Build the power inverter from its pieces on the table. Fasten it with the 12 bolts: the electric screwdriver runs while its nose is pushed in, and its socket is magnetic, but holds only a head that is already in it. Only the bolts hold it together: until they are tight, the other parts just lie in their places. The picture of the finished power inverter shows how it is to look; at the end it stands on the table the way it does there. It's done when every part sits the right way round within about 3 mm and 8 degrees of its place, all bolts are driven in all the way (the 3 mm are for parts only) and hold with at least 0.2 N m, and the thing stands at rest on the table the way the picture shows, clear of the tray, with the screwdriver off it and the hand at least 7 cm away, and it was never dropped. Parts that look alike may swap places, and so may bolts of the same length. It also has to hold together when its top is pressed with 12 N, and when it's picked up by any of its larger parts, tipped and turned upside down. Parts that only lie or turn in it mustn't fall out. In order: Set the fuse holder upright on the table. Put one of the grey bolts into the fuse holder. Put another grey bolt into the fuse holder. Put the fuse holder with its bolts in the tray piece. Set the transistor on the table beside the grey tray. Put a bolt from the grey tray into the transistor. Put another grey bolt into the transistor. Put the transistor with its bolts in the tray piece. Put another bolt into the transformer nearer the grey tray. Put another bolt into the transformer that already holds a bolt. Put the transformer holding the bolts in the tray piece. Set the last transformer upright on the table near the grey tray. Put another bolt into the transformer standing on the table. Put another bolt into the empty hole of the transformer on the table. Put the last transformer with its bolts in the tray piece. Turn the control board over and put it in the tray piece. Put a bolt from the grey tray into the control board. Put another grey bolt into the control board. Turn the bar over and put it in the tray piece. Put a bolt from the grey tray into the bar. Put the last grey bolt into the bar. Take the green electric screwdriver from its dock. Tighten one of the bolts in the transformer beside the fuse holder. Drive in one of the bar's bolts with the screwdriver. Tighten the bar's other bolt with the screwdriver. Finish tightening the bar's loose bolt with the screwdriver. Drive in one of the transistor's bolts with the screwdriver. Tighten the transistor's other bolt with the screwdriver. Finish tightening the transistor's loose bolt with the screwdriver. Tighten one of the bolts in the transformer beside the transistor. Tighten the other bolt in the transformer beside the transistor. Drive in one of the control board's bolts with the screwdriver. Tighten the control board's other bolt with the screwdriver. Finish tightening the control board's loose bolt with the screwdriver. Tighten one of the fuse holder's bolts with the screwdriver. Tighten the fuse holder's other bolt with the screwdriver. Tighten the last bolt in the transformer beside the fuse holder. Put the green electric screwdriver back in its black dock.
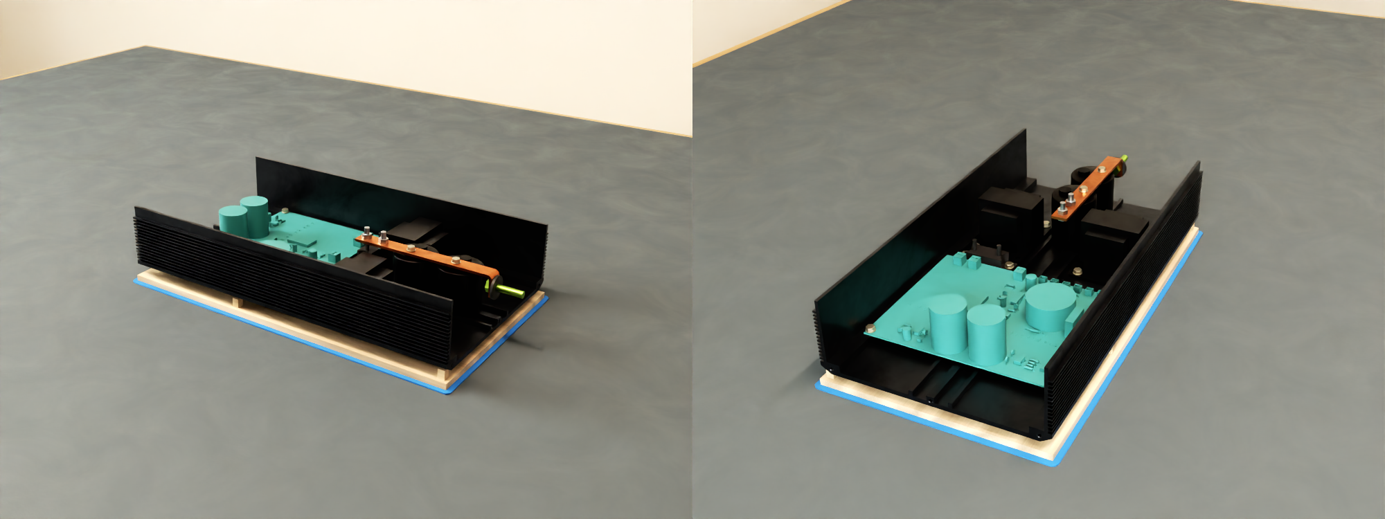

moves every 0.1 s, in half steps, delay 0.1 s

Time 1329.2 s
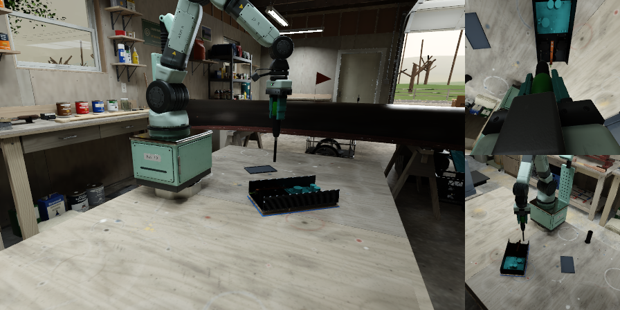C515 R544524477500600500538500407037e476420474

R498532430500512500500
R498548448500510500500
R499564470500506500500
R500576486500504500500
R500574500
